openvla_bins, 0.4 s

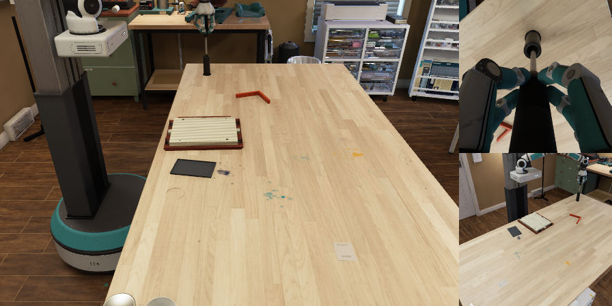R -131 -680 2088, 2 85 52, 100 -4 4, 24, tips 0 -24 145, 19 -8 146, 12 13 146, -10 16 146, -22 -5 146. Base. Camera 1505, 0 -86 -52

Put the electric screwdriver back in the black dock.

127 164 150 128 128 128 14 128 128 128 128 128 128 128 128 128 128 128 128 128 128 128 128 128 128
